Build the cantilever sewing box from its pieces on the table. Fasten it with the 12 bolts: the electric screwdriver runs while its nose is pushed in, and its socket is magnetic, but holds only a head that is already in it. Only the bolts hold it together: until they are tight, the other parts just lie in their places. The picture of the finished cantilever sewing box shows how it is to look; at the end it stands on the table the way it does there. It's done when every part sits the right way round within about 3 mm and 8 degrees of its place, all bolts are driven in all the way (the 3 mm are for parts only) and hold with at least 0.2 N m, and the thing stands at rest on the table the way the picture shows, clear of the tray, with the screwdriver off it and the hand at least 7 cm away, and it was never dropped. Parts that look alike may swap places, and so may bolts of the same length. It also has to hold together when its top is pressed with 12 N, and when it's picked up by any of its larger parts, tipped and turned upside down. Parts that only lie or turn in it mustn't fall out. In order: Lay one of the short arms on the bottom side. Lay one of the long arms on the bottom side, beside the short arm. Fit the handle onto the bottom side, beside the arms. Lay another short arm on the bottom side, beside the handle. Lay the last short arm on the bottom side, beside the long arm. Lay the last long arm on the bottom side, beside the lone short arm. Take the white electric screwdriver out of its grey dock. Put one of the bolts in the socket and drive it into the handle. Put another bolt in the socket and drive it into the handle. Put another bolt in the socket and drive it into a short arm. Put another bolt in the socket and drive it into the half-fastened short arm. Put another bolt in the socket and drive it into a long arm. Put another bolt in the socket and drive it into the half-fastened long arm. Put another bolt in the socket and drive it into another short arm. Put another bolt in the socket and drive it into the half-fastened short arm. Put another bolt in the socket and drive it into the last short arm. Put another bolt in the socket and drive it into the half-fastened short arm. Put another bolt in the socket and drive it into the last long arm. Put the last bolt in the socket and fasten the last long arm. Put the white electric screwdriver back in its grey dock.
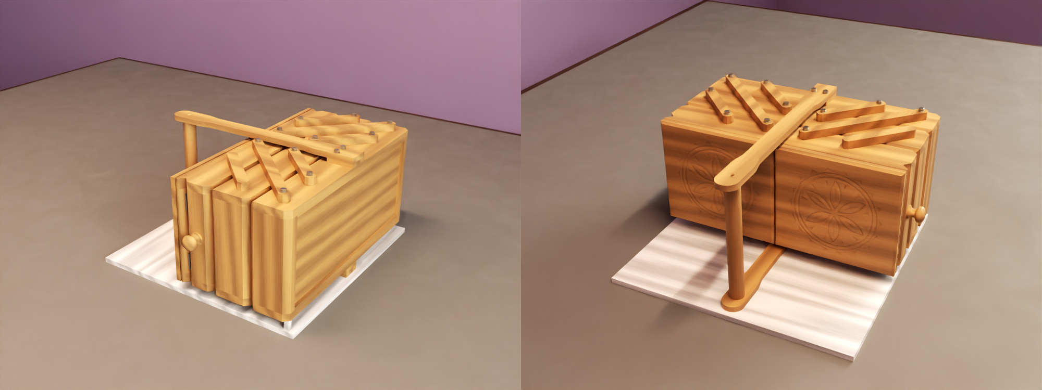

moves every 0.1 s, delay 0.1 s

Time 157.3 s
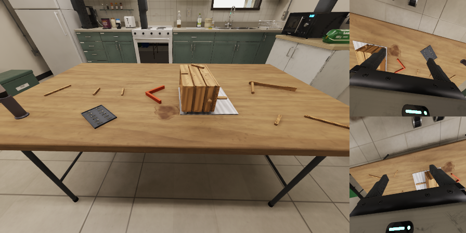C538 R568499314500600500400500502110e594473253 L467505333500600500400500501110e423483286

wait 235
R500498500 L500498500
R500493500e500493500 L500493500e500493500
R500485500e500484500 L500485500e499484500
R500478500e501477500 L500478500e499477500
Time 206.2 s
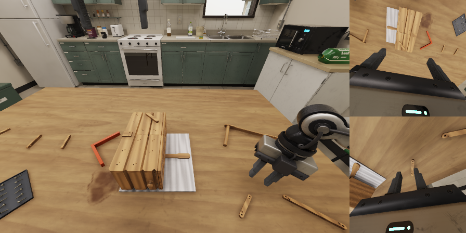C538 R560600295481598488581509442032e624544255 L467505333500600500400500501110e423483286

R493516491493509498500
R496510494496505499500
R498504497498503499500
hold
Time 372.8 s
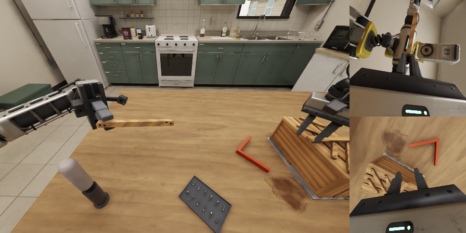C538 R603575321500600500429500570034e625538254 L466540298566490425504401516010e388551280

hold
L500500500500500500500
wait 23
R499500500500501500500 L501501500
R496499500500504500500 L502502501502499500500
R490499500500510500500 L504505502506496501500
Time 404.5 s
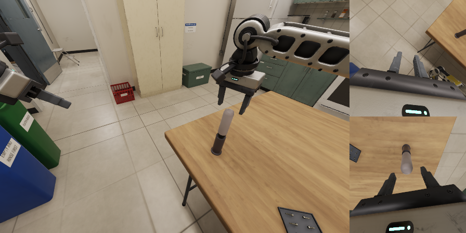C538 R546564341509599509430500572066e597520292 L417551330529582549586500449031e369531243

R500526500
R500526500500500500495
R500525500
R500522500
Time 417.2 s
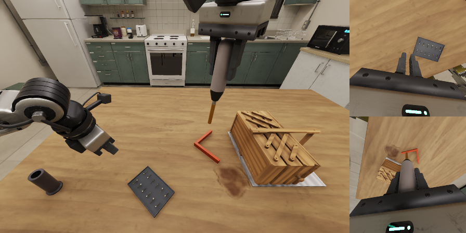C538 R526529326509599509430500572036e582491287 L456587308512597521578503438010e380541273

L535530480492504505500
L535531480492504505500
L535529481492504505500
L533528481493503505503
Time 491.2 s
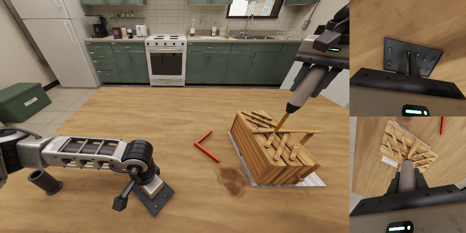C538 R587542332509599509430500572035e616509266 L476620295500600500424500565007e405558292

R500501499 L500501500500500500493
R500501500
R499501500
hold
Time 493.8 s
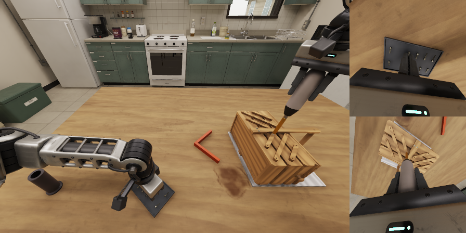C538 R587545332509599509430500572035e617510266 L477617296503600500422502562001e404557292

R500505500e500499499 L514481508498482489500
R500505500 L519481511496477485500
L522481512494473483500
L524481513492471481500
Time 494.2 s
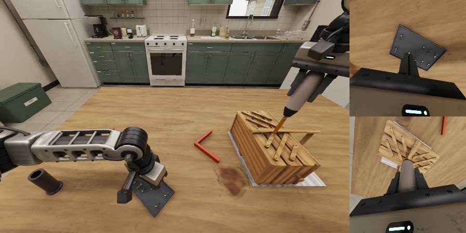C538 R587546332509599509430500572035e617510266 L484610299520598499410519539001e401557290

L524481514490471481500
L524480514487471480500
L525480514485472480500
L525480514483473480500
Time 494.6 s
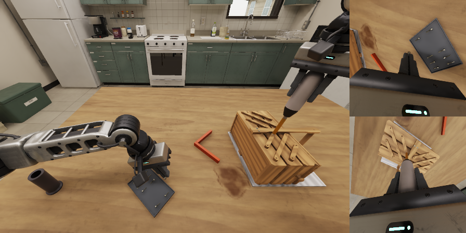C538 R587546332509599509430500572035e617510266 L494601305547588498412547494001e399560287

R500504500 L525479514481474480500
L525478514479475480500
L524478514478477481500
R501504500 L523478514476479481500e505510497
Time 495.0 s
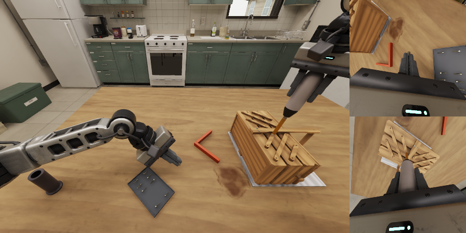C538 R587546332509599509430500572035e617510266 L504592311572570497439560449001e400565285

L523477513474481480500
L523477514473483480500
R500504500 L522478514473485481500
L522478514472487482500
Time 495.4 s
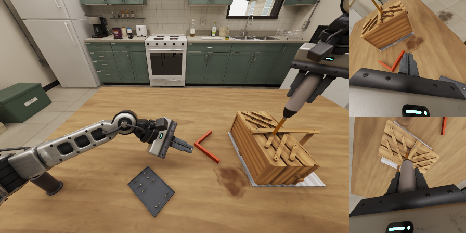C538 R587546332509599509430500572035e617510266 L514583317589545497474546415001e404571284

R500504500 L520479513472489482500
L518480512474491483500
L515483510479494486500
R500504500 L512488507484496490500
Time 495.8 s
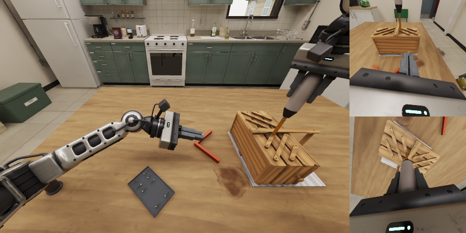C538 R587546332509599509430500572035e617510266 L522574322598520498496513401001e411578283

L507493505490498494500
L503496502495499497500
L501499501
R500504500
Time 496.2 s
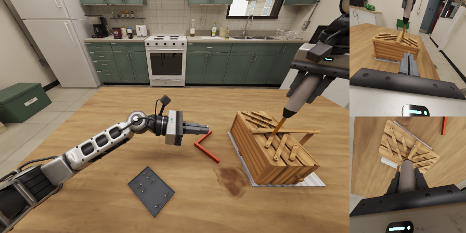C538 R587546332509599509430500572035e617510266 L525571324599512499499500400001e413579283

hold
L500500500
hold
R501504500
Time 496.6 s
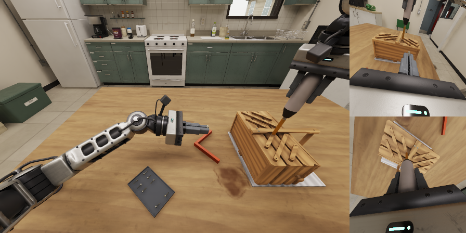C538 R587547332510599509430500572035e617510266 L525571324599512499499500400001e413579283

hold
hold
R500504500
hold
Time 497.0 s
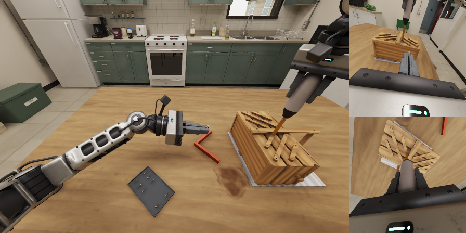C538 R587547332509599509430500572035e617510266 L525571324599512499499500400001e413579283

hold
hold
R500504500
hold
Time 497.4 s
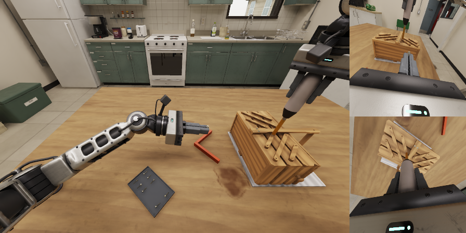C538 R587547332509599509430500572035e617510266 L525571324599512499499500400001e413579283

hold
R500504500
hold
hold
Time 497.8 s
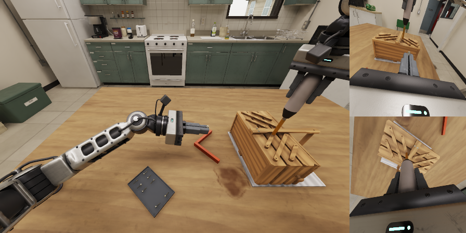C538 R587547332510599509430500572035e617510266 L525571324599512499499500400001e413579283

R500504500
hold
R501504500
hold
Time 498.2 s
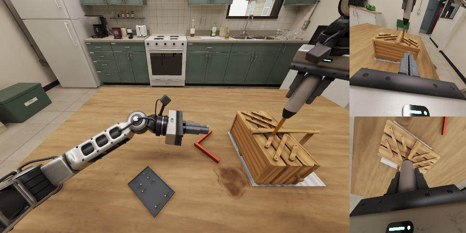C538 R587547332510599509430500572035e617510266 L525571324599512499499500400001e413579283

hold
R500504500
hold
hold
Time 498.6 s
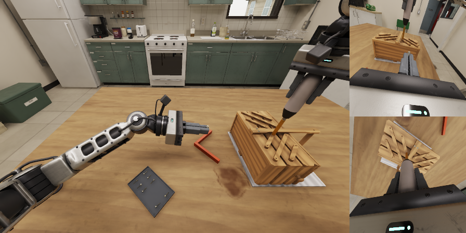C538 R587547332509599509430500572035e617510266 L525571324599512499499500400001e413579283

hold
hold
hold
hold
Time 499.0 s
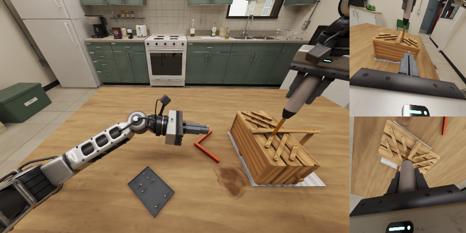C538 R587547332509599509430500572035e617510266 L525571324599512499499500400001e413579283

hold
hold
hold
hold
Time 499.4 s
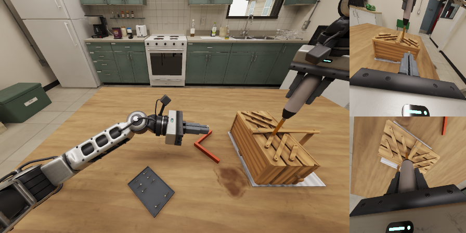C538 R587547332509599509430500572035e617510266 L525571324599512499499500400001e413579283

hold
hold
hold
hold
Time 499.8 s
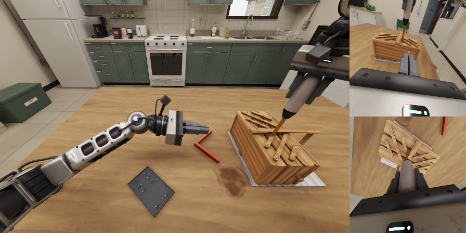C538 R587547332509599509430500572035e617510266 L525571324599512499499500400001e413579283

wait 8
R501501500
R501499500
R500497500
R499494500
R497488499
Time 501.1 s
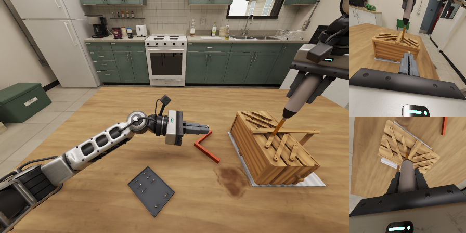C538 R587547332509599509430500572035e617510266 L525571324599512499499500400001e413579283

R492482499
R484479498
R476479498
R468478497
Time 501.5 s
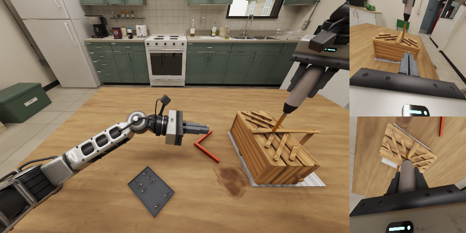C538 R583540331509599509431500572035e614506268 L525571324599512499499500400001e413579283

R460478497
R456482496e479481514
R454487496
R453491496
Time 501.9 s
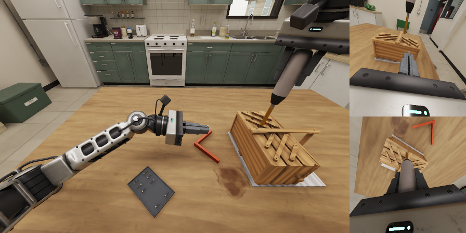C538 R566532329509599509431500572035e605499274 L525571324599512499499500400001e413579283

R452493496
R451495496e473485515
R451495496
R453495496
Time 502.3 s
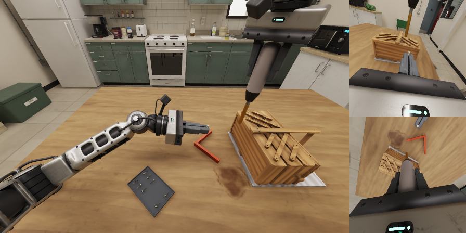C538 R545529328509599509431500572035e594493281 L525571324599512499499500400001e413579283

R458496496
R467497497
R475497498
R486498499
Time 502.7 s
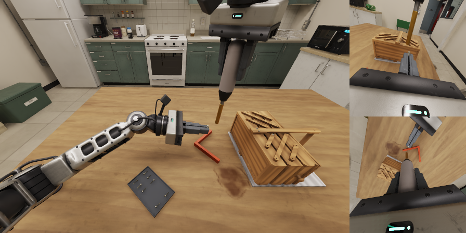C538 R529528326509599509431500572035e583490285 L525571324599512499499500400001e413579283

R494498499e495496499
R498499499
hold
hold
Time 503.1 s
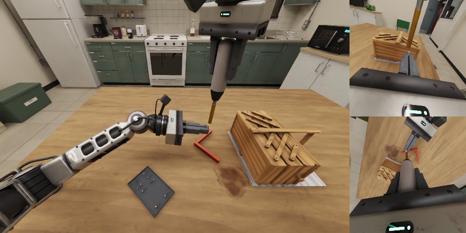C538 R526528326509599509431500572035e582489285 L525571324599512499499500400001e413579283

hold
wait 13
L501499500
L501499501
L502498502
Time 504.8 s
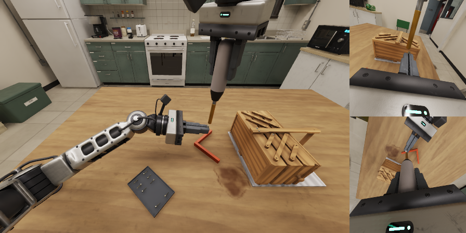C538 R526528326509599509431500572035e582489285 L525571324599512499499500400001e413579283

L503496503
L503494502
L501494500
L500494499
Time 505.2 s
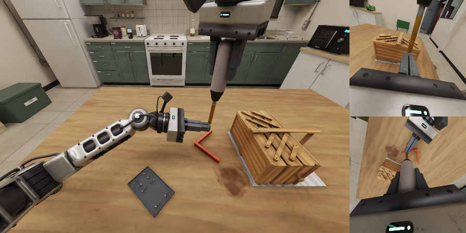C538 R526528326509599509430500572035e582489285 L526569325599512499499500400001e414578285

L500493500500500499500
L500492500
L500492500
L500493500
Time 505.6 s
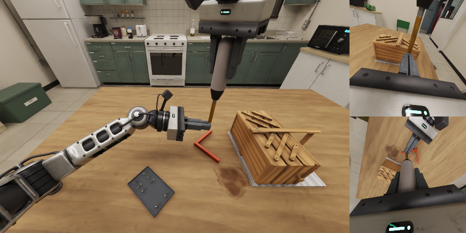C538 R526527326509599509430500572035e582488285 L526567325599512499499500400001e414577286

hold
hold
L500498500
L500499500
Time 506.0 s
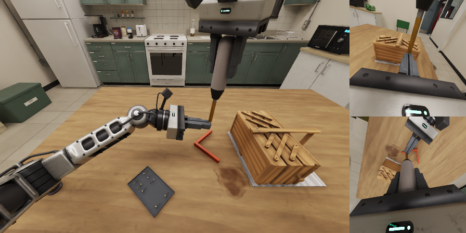C538 R526527326509599509430500572035e582488285 L526567325599512499499500400001e414577286

L500501500
L500501500
hold
hold
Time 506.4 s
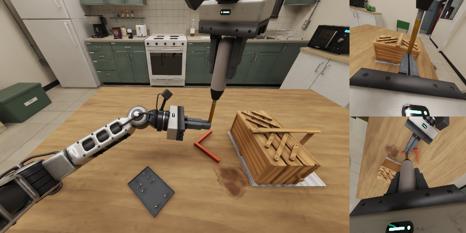C538 R526527326509599509430500572035e582489285 L526567325599512499499500400001e414577285

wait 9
L500499499500500500514
L500499499500500500507
hold
hold
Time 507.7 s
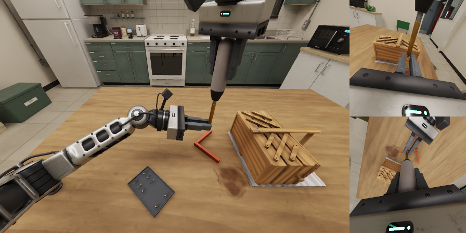C538 R526528326509599509431500572035e582489285 L526567325599512499499500400009e414577286

L500501500
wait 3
L500501500
L498502500
L496503500
R502498499 L491505499499500501500
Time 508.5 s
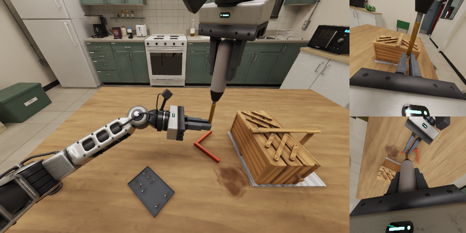C538 R526528326509599509431500572035e582489285 L525567325599512499499500400009e413578285

R504498499 L485506498498500502500
R510499498 L479508496496499506500
R518500497 L476512494494498512500
R530501496 L475518491491497518500
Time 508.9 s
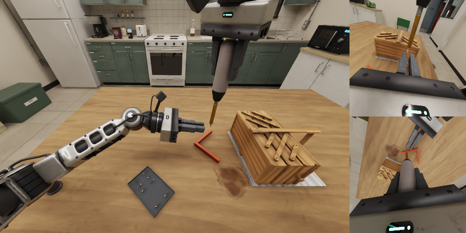C538 R529528325509599509430500572035e586490284 L518571324598518499500496400007e406574283

R540503495 L475524488488496523500
R546504494e535510481 L474529486486494527500
R549504493 L472531486485492529500
R550503493 L470531486486490529500
